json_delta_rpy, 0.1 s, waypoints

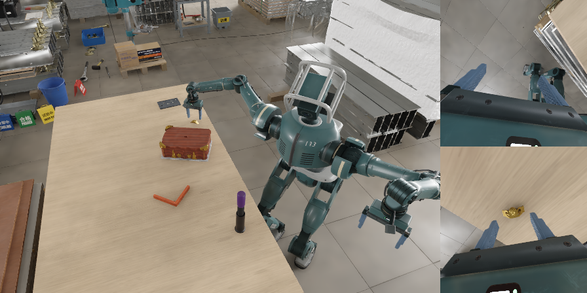R 27 -759 48, -1 0 -100, 42 -91 0, 68. L 365 448 292, 0 0 -100, 0 -100 0, 110. Base. Camera 1149 453 1185, -57 -51 -65, -65 76 -2

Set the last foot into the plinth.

{"right": {"position": {"x": 2.5, "y": 0.8, "z": -17.6}, "rotation": {"roll": -0.1, "pitch": 0.1, "yaw": -0.7}}, "left": {"position": {"x": -0.1, "y": -0.3, "z": 0.2}, "rotation": {"roll": -0.1, "pitch": 0.0, "yaw": 0.0}}, "base": {"forward": -0.2, "left": 0.1, "turn_left": 0.0}}
